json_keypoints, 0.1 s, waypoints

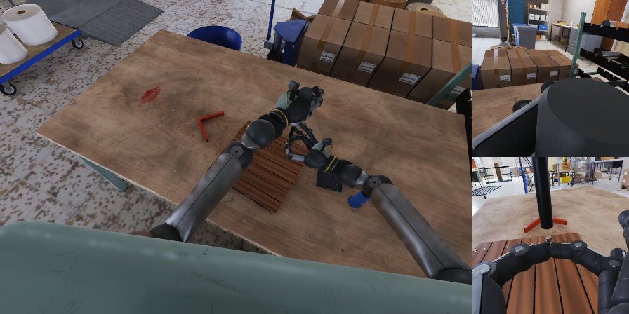R 580 -117 156, 51 86 -2, 86 -51 0, 0, tips 0 -8 129, 23 78 145, 0 5 131, -23 78 145. L 640 -159 341, 77 -64 5, -64 -77 2, 0, tips 0 -1 138, 23 31 53, 0 17 78, -23 34 48. Base. Camera 122 7 767, 51 7 -86, 14 -99 0
{"right": {"points": [519.6, -220.6, 158.9, 571.7, -112.0, 156.1, 588.9, -122.1, 156.2], "thumb": [0.0, -8.3, 128.7], "index": [23.0, 77.6, 144.9], "middle": [0.0, 5.1, 130.6], "ring": [-23.0, 77.9, 145.2]}, "left": {"points": [547.6, -82.8, 335.3, 633.4, -167.1, 341.0, 646.2, -151.7, 340.6], "thumb": [0.0, -0.7, 137.7], "index": [23.0, 31.3, 53.2], "middle": [0.0, 16.9, 77.6], "ring": [-23.0, 34.2, 48.4]}, "base": [0.0, 0.0, 0.000]}

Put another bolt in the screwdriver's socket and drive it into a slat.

{"right": {"points": [519.6, -221.1, 159.9, 571.4, -112.4, 156.2, 588.7, -122.5, 156.4], "thumb": [0.0, -5.0, 126.5], "index": [23.0, 78.2, 145.1], "middle": [0.0, 0.8, 128.0], "ring": [-23.0, 77.5, 145.3]}, "left": {"points": [547.2, -82.4, 337.4, 633.1, -166.8, 341.3, 645.9, -151.4, 340.6], "thumb": [0.0, -17.1, 129.5], "index": [21.0, -9.8, 20.3], "middle": [2.0, -12.6, 19.6], "ring": [-21.0, -11.8, 19.4]}, "base": [-0.1, 0.1, 0.001]}
